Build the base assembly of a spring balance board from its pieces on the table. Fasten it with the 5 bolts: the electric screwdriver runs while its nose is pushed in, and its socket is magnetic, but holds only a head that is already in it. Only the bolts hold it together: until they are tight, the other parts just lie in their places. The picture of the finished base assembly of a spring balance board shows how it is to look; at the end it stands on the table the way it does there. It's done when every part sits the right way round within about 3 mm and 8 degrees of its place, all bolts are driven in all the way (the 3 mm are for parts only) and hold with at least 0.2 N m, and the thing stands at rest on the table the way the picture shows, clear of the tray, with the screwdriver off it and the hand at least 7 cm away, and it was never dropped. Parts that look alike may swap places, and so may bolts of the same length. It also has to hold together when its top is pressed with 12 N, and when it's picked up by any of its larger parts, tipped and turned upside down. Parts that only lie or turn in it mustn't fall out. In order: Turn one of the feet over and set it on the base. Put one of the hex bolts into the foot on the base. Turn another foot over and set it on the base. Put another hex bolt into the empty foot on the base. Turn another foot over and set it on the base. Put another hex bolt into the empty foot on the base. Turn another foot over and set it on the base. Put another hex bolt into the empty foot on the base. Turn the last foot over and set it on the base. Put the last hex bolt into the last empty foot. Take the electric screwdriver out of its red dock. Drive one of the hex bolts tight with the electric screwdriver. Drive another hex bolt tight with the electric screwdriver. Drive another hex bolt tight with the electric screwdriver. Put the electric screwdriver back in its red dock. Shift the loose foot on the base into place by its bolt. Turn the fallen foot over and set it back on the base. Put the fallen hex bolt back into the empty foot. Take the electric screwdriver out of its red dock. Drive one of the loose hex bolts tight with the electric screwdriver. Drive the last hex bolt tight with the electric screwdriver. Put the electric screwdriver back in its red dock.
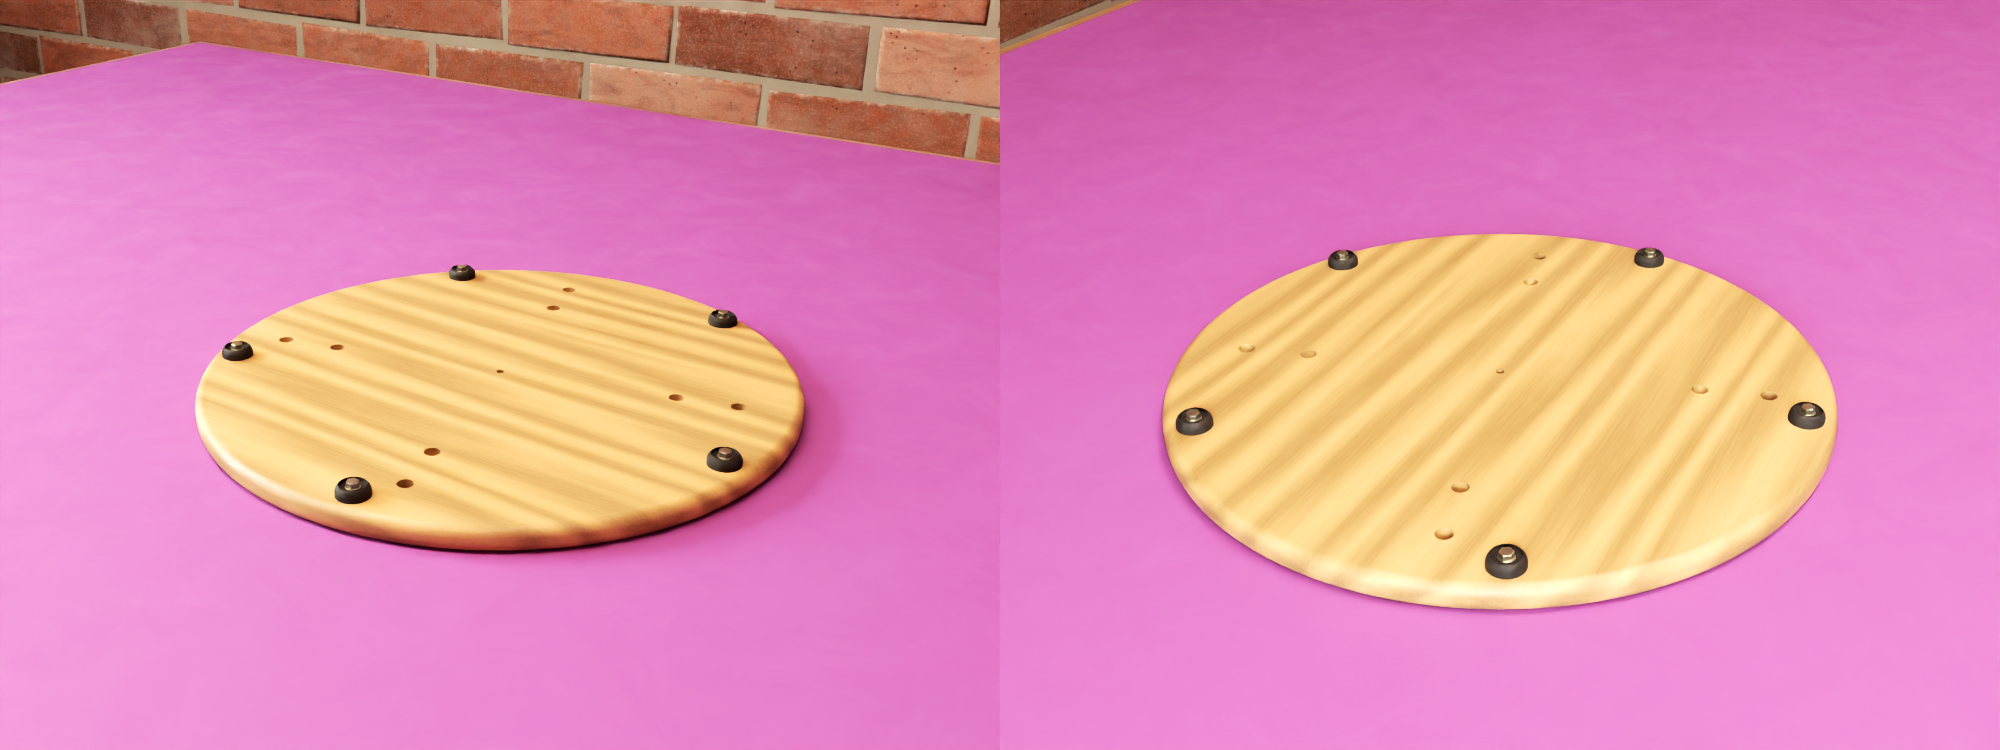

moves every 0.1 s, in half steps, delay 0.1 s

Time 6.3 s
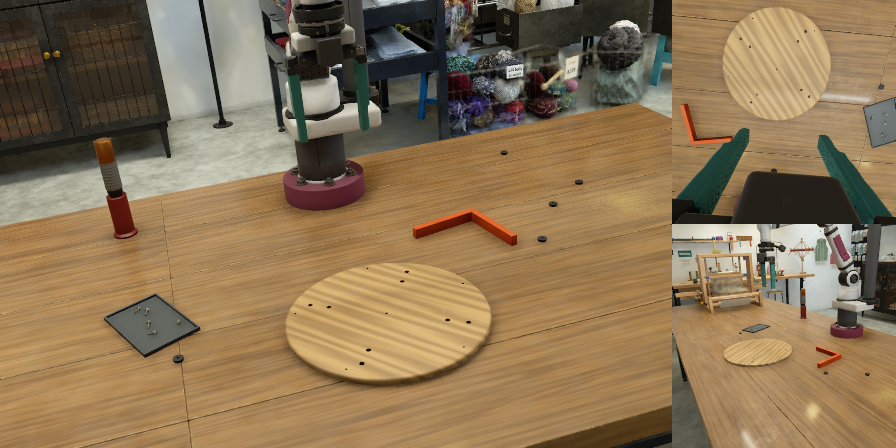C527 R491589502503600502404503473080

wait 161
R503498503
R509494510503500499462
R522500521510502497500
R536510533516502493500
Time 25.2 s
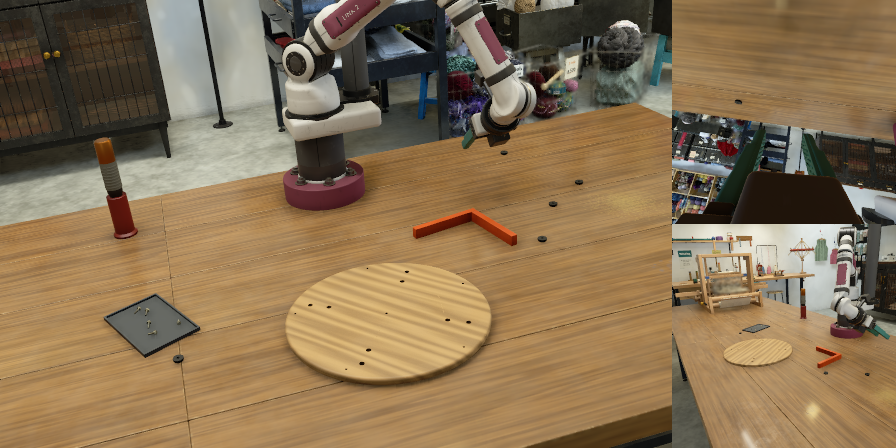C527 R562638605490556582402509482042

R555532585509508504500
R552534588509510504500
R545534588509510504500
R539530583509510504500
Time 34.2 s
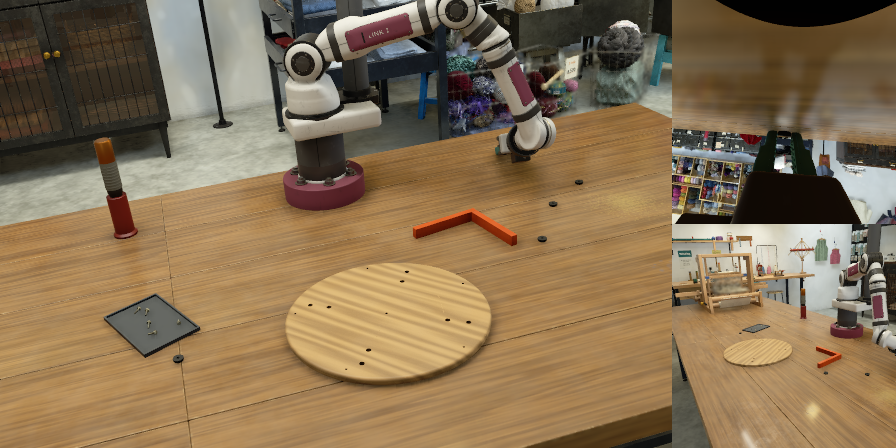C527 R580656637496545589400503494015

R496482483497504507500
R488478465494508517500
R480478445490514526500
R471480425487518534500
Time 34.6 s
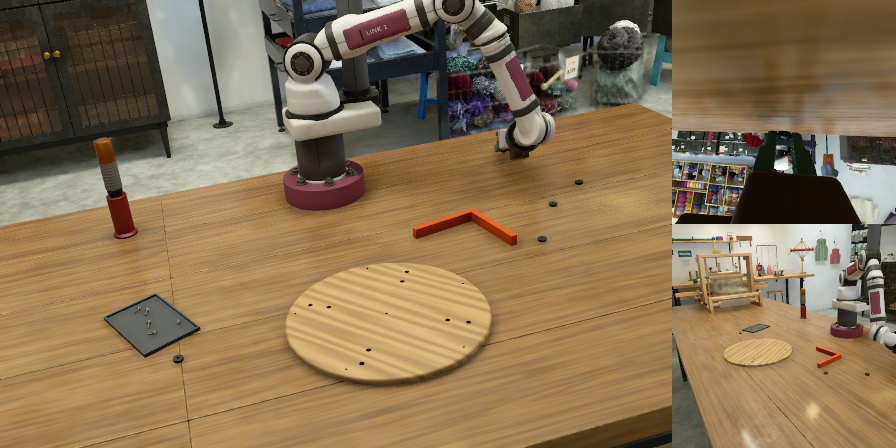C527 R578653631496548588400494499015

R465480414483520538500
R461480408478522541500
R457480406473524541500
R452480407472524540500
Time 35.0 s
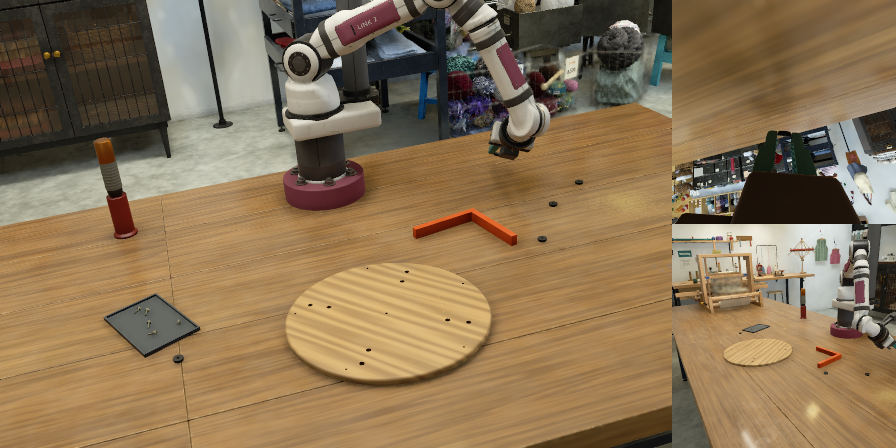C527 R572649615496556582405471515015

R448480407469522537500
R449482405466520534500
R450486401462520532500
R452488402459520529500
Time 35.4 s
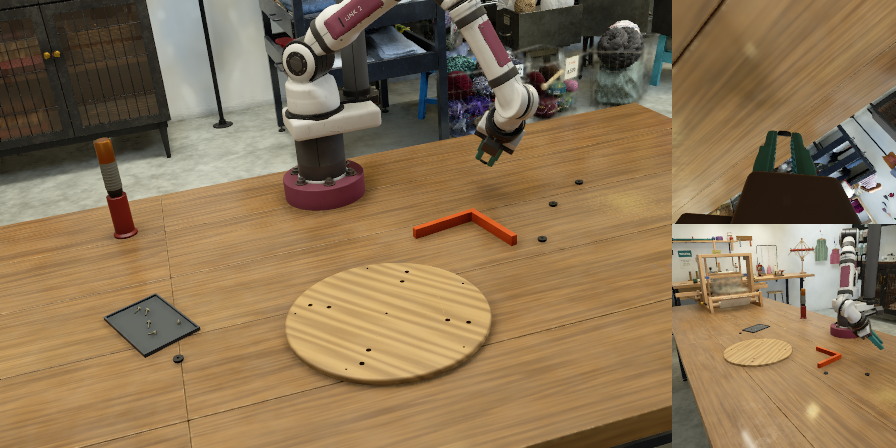C527 R561644595493572569421454540015

R454490403456520526500
R457492400454522525500
R457494400455524523500
R459500401457524522500
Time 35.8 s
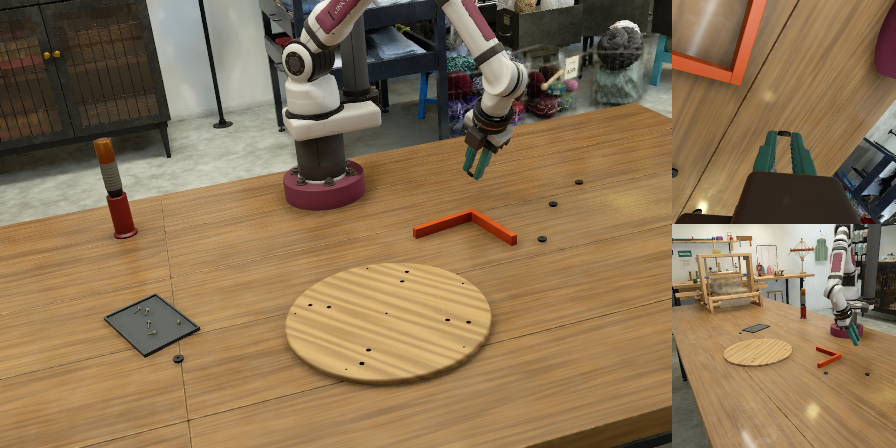C527 R552642574487588547438456565015

R459506401457526522500
R454510403459530523500
R446514406460532521500
R438520410462534520500
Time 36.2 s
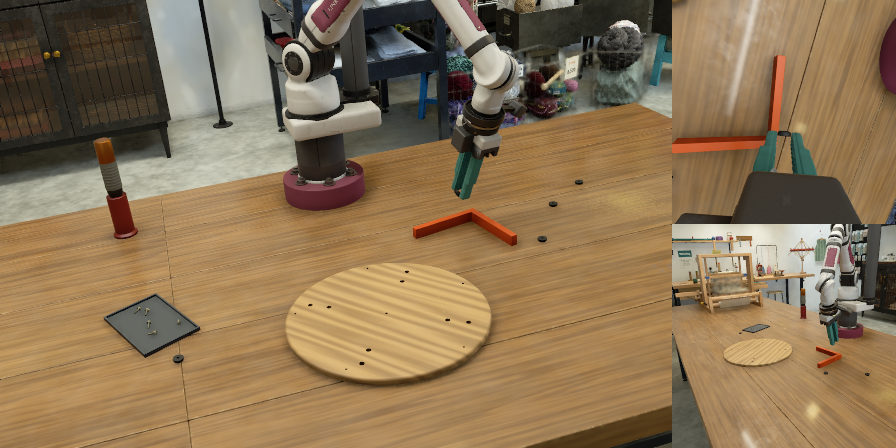C527 R542643554480595523461470587015

R435524417465536519500
R434526427468534518500
R438528440473530515500
R447526454478524513500
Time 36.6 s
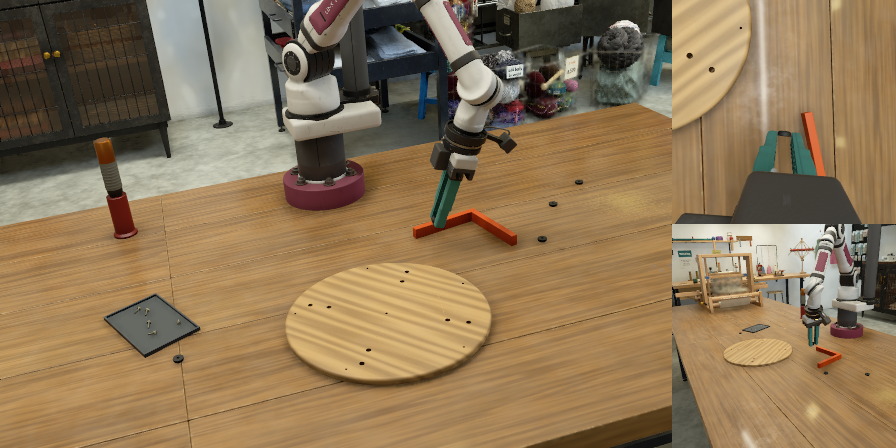C527 R529648536471595507488489599015

R459524467486520509500
R474520479489512506500
R487516491494506504500
R495508496
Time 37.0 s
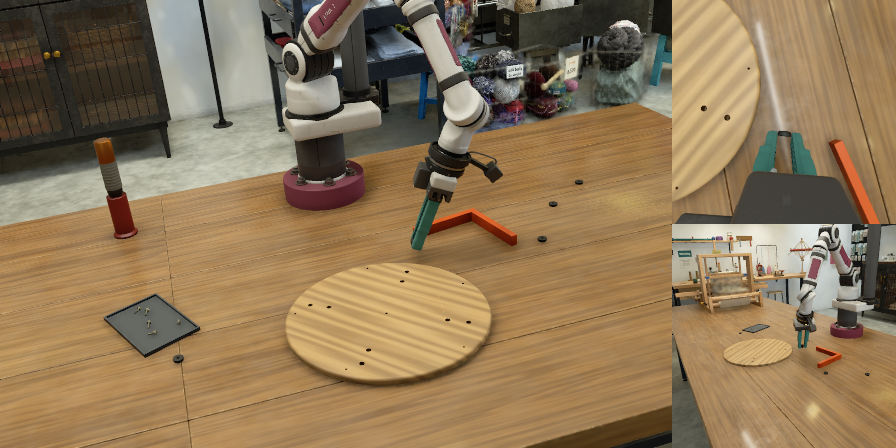C527 R520653529465594502503500600015

hold
hold
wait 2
R500502500
R500506500
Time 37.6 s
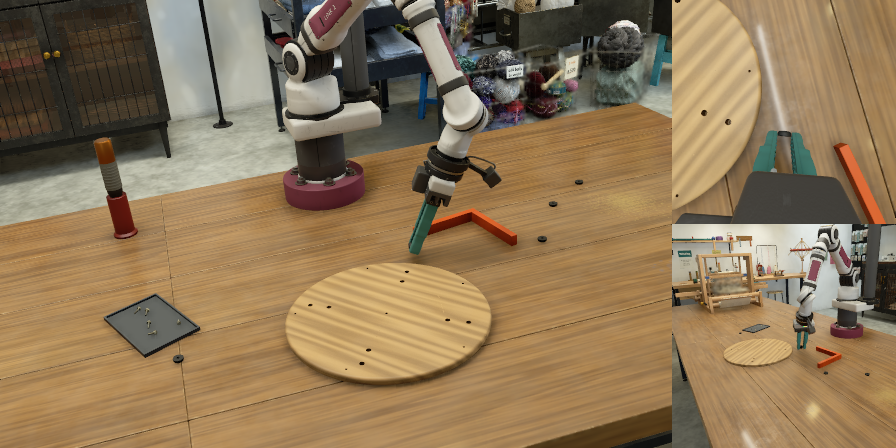C527 R519654528464593501504501600015

R500510500
R500510500
R500510500
R500508500
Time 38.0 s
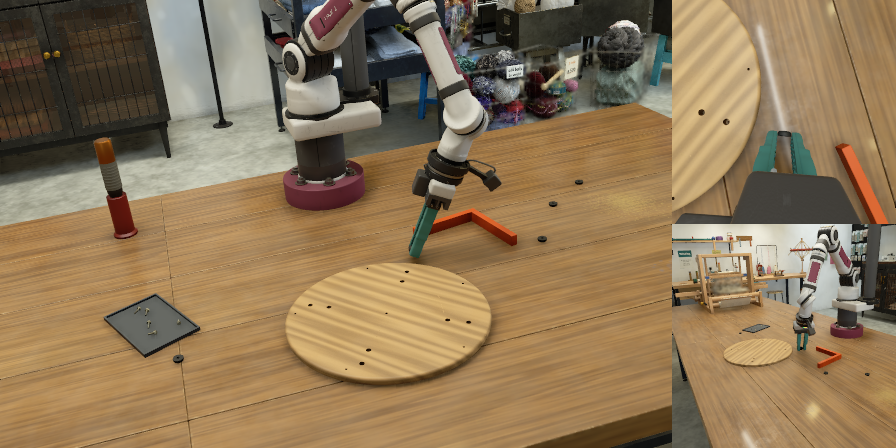C527 R519656529464593501504501600015

R500506500
R500504500
R500504500
R500504500
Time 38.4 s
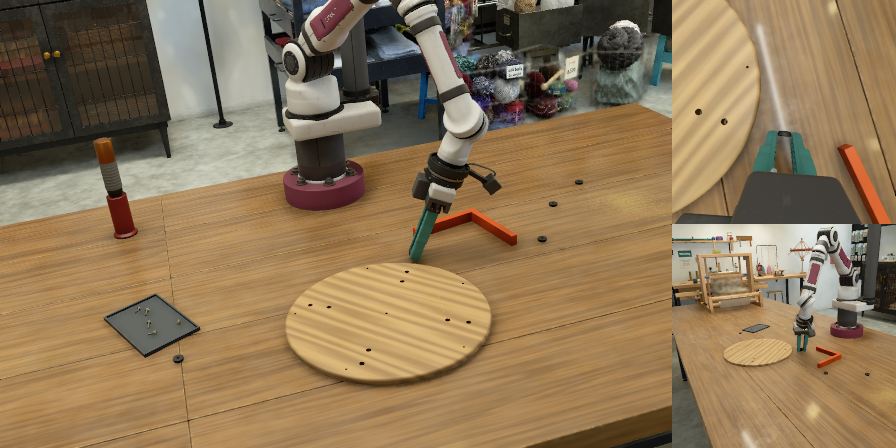C527 R519657529464593501504501600015

R500506500
R500508500
R500500500
hold
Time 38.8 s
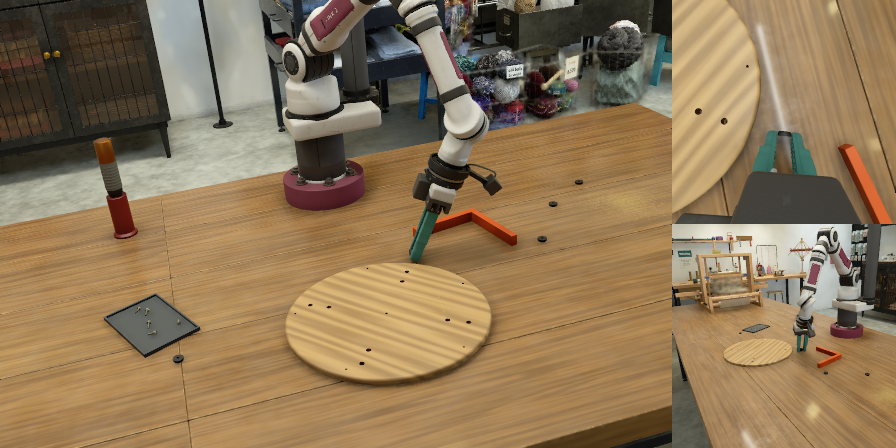C527 R519657528464593501504501600015

hold
hold
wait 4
R503500499500500496500
R504500500498500489500
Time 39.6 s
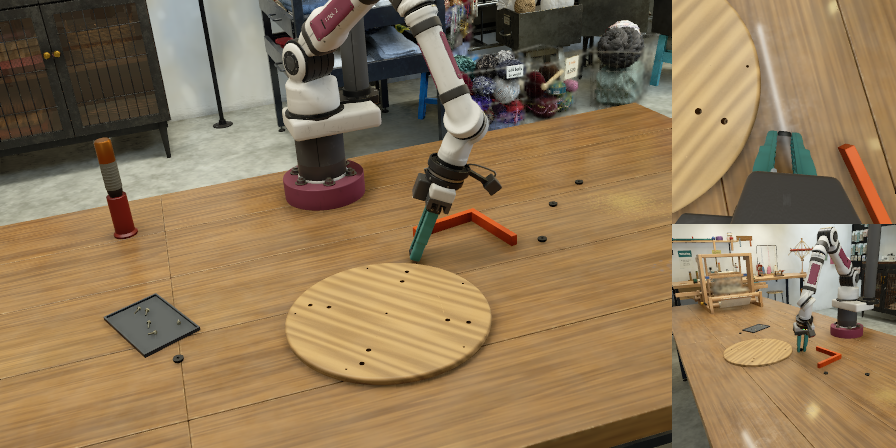C527 R519657528465594501504501600015

R507500498498500482500
R507502498500500478500
R507502498499500476500
R506502500499500476500
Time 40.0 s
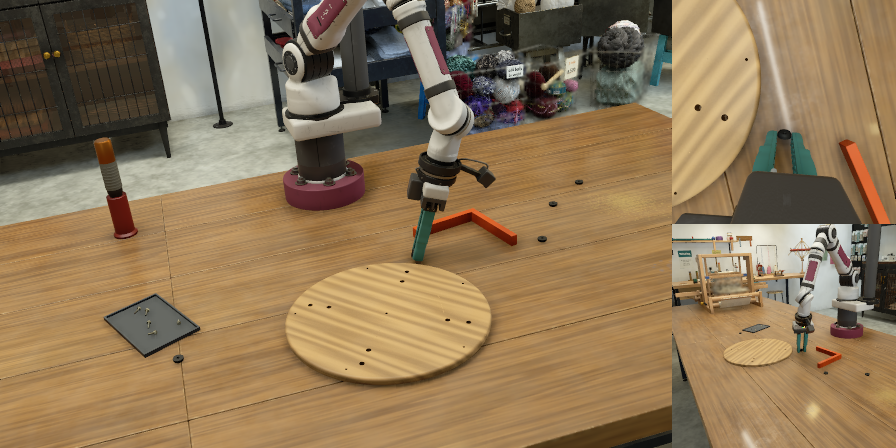C527 R520657528478597500505501600016

R506504500498500478500
R506504500500500478500
R504504501500500478500
R504504500499500480500
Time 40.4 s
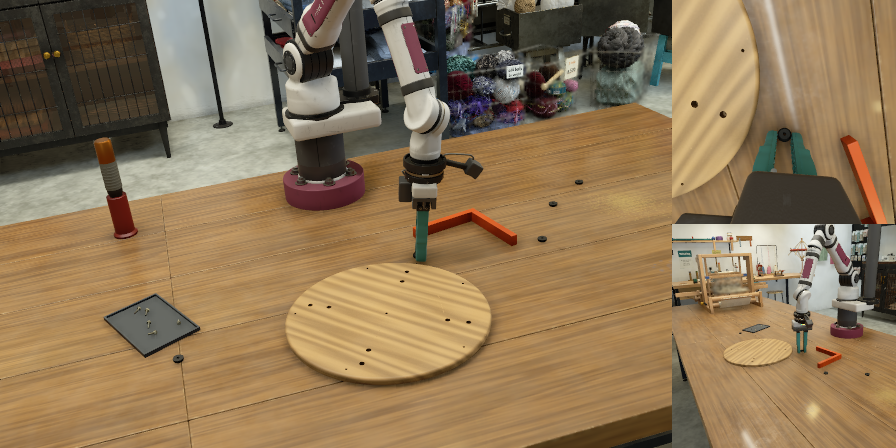C527 R522658528495600499505502600016

R503502499500500489500
R503502497500500496509
R503502499500500500500
hold
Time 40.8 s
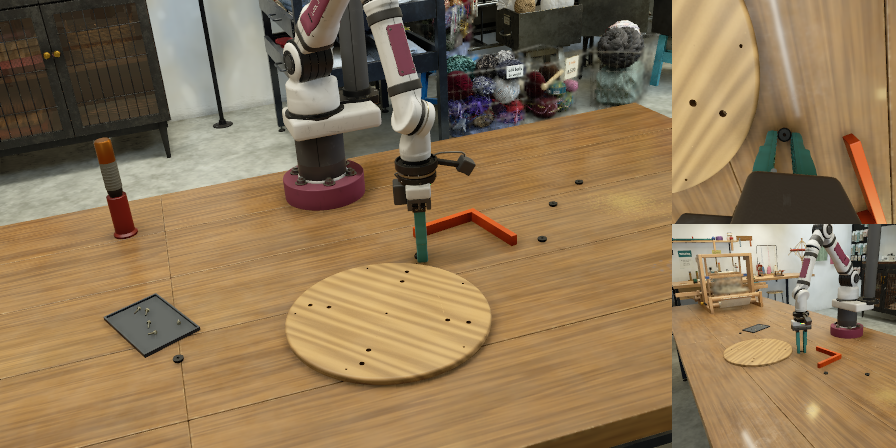C527 R522658528502600498505502600022

hold
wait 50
R497500501
R494498500
R494498500
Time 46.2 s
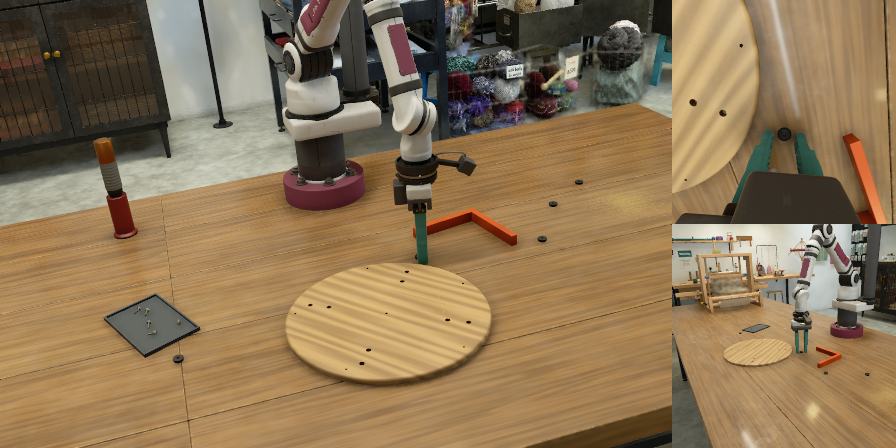C527 R522658528502600498505502600025

R496500500500500500489
hold
hold
hold
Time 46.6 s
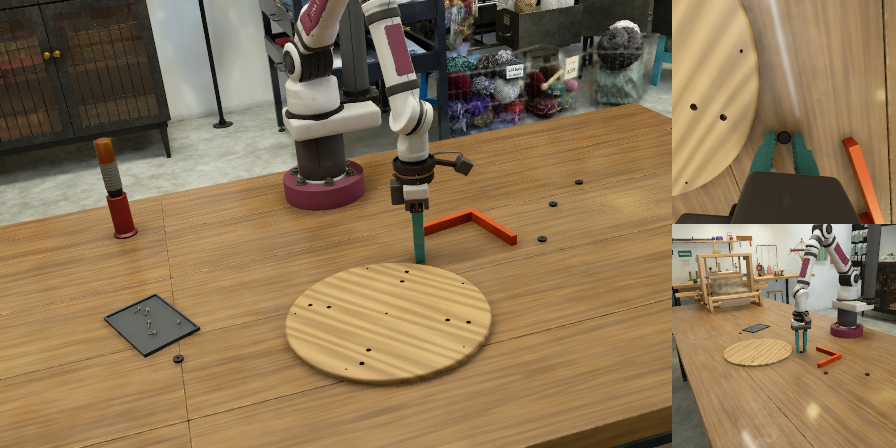C527 R521658528502600498505502600015

R498498499500500500497
R496490499
R493482497
R480476490
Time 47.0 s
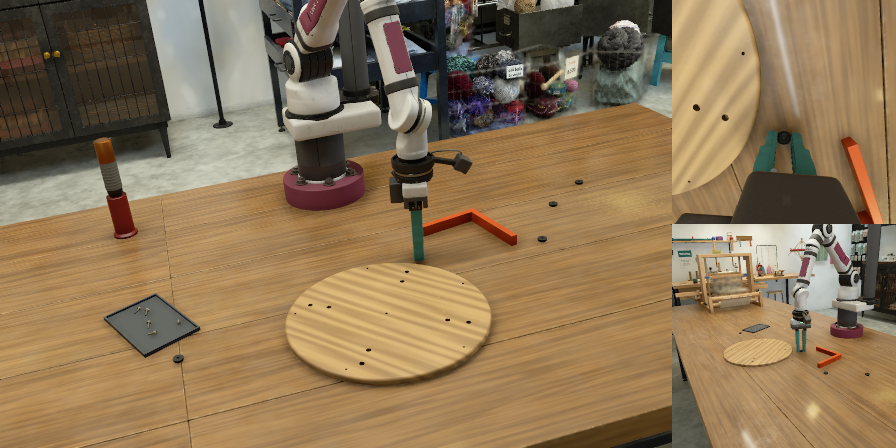C527 R521656528502600498505502600015

R463474484
R447474477
R434478472
R430482471
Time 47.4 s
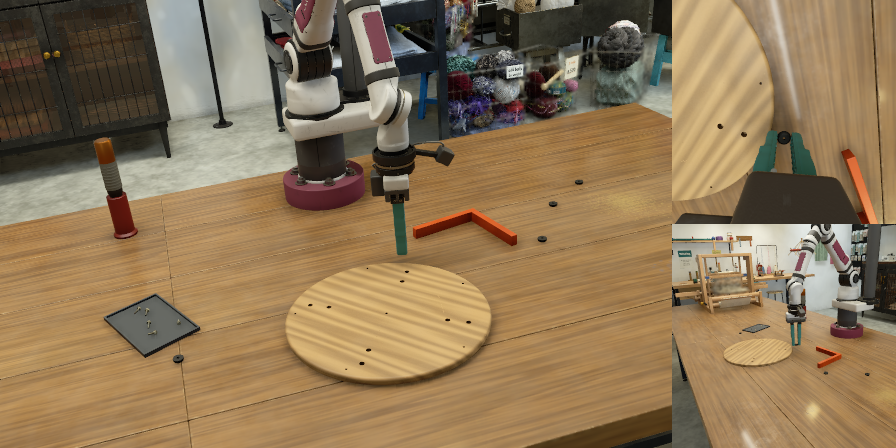C527 R510650523503600498505502600015

R434486472
R444496478
R455506483
R470512489
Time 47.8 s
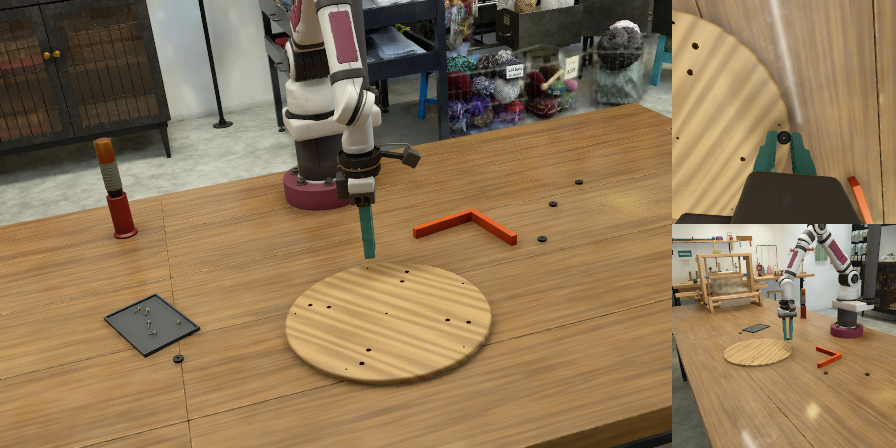C527 R499649518503600498505502600015

R483510494
hold
R498502499
hold
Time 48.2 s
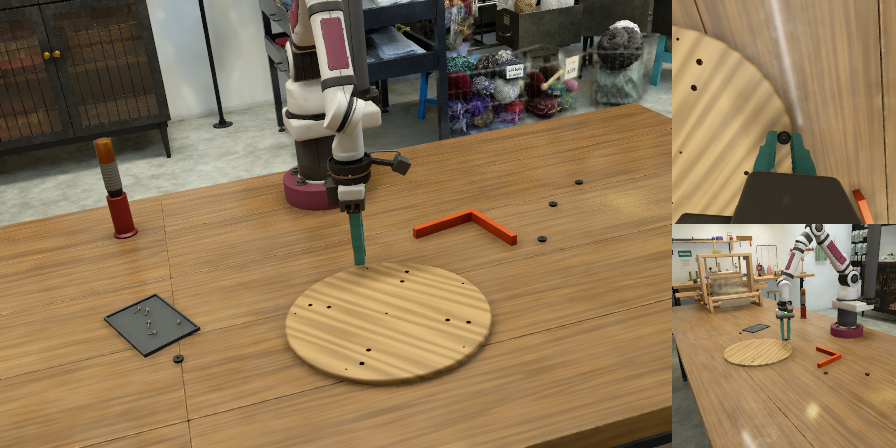C527 R495651517502600498505502600015

hold
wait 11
R504504500
R506508500
R508508501
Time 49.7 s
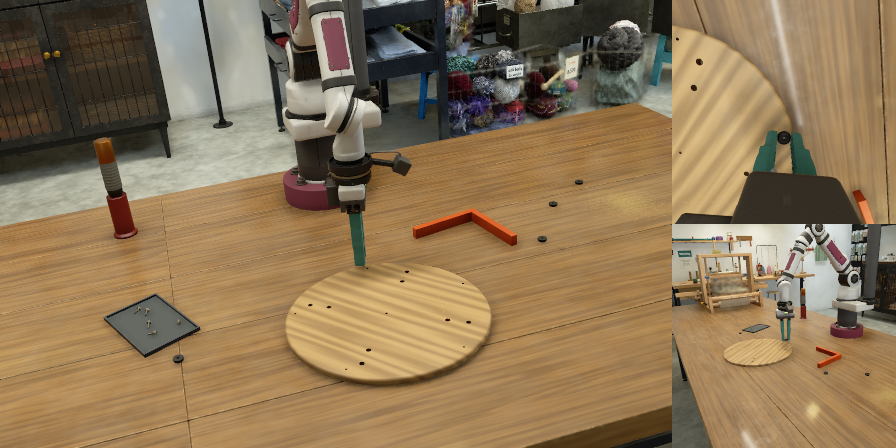C527 R496651517502600498505502600015

R508508501
R509508499
R509508499
R506506500
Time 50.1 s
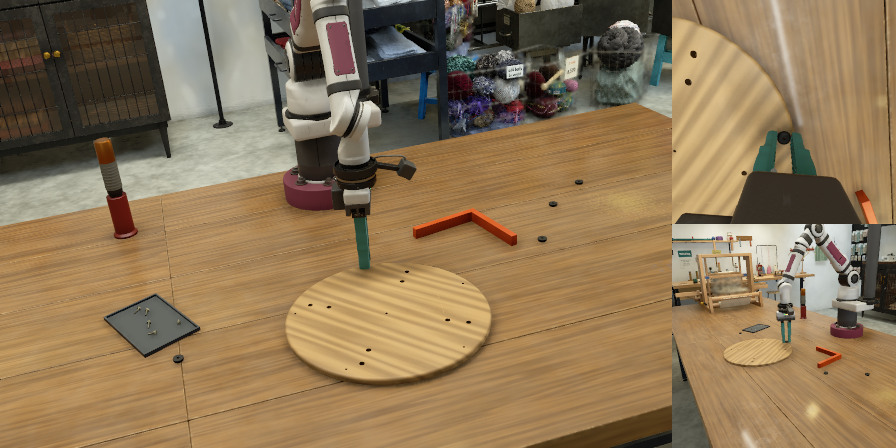C527 R498653517502600498505502600015

R504506501
R500506500
hold
R498504499
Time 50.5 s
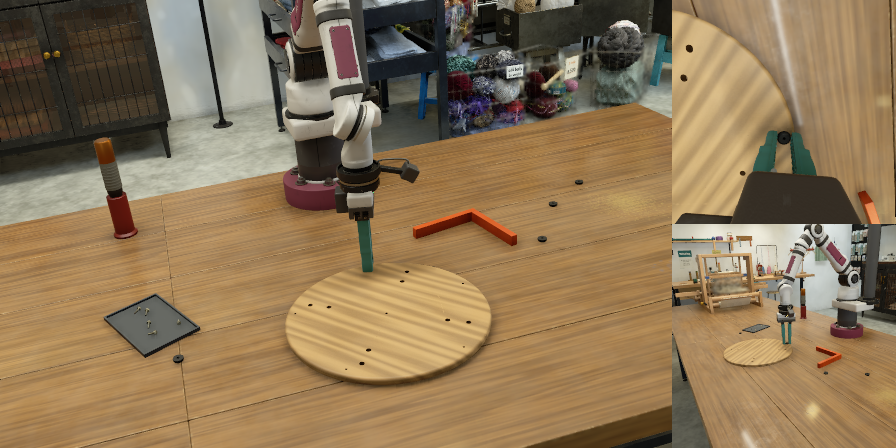C527 R498654517502600498505502600015

R500506500
hold
R500506500
R500500500
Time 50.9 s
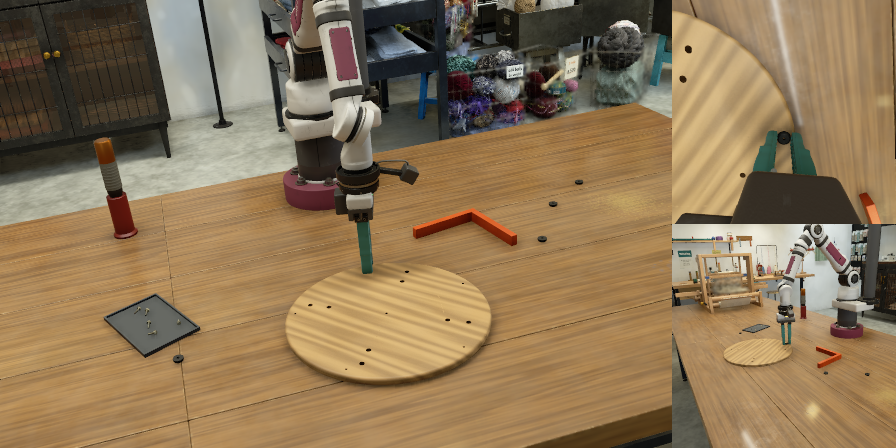C527 R498655517502600498505502600015

hold
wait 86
R500500500500500500509
hold
hold
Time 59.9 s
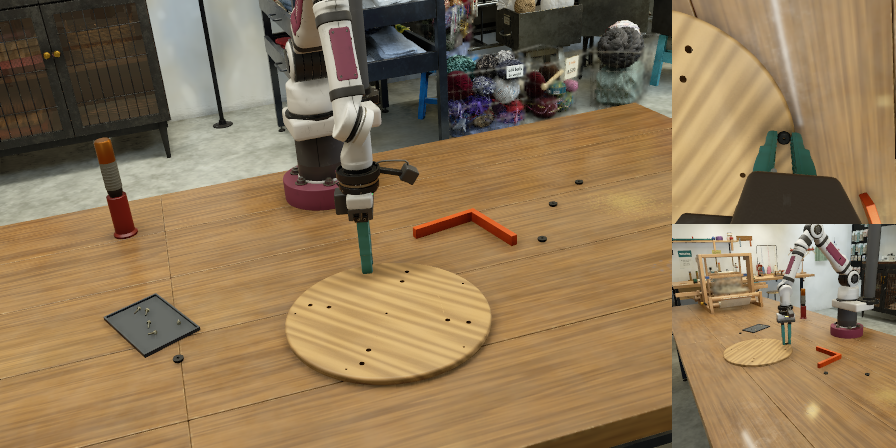C527 R498655517502600498505502600022

hold
hold
R500494500
R500484500500500500496
R488474491
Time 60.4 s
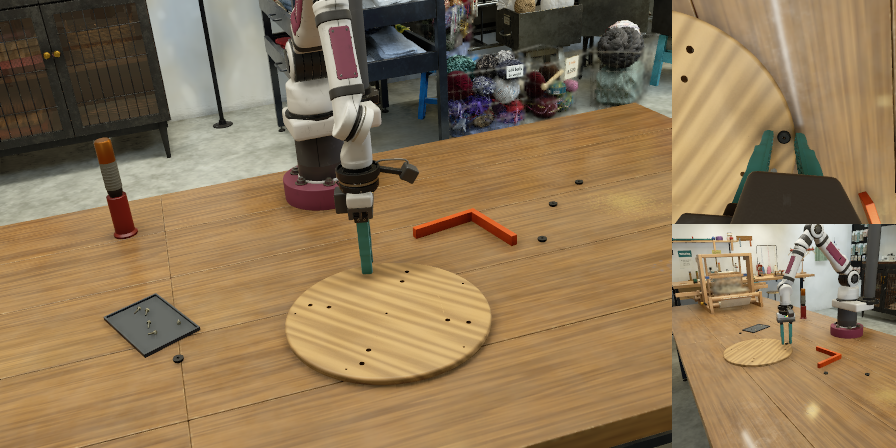C527 R498654517502600498505502600024

R470470478
R446472467502500501500
R425478461503500503500
R409486458504500506500
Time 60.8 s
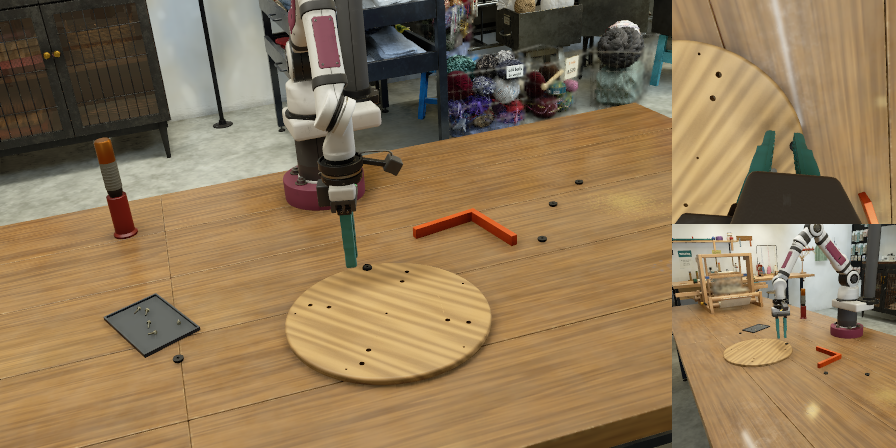C527 R490648512502600498505501600020

R399490461504498506500
R396496464
R397500467502500505500
R397502467504500506500
